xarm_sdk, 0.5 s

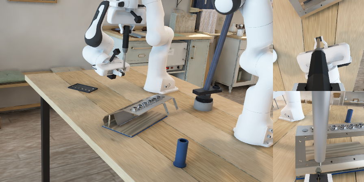R 414 -194 174, -25 94 -21, 97 26 0, 2. L 412 -181 392, 0 -1 -100, 100 0 0, 28. Camera 1229 1119 595, -54 -78 -31, -83 55 8
right.set_servo_cartesian([414.4, -194.5, 173.8, 179.2, -77.6, 105.8])
right.set_gripper_position(17)
left.set_servo_cartesian([412.3, -181.4, 391.9, -180.0, 0.3, 89.9])
left.set_gripper_position(299)

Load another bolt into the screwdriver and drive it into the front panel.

right.set_servo_cartesian([414.4, -194.6, 174.5, 179.2, -77.6, 105.8])
right.set_gripper_position(2)
left.set_servo_cartesian([410.8, -182.3, 374.1, -179.9, 0.3, 89.9])
left.set_gripper_position(0)
